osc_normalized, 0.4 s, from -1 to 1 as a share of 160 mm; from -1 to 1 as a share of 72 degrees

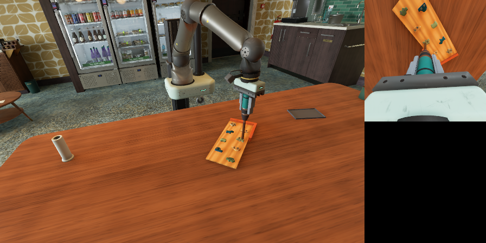R 647 126 167, 0 2 -100, -97 -25 -1, 33. Base. Camera 1218 -241 522, -84 15 -53, 22 97 -8

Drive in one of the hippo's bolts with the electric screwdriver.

[0.002, -0.003, -0.028, 0.000, 0.000, 0.000, 0.59, 0.000, 0.000, 0.000]
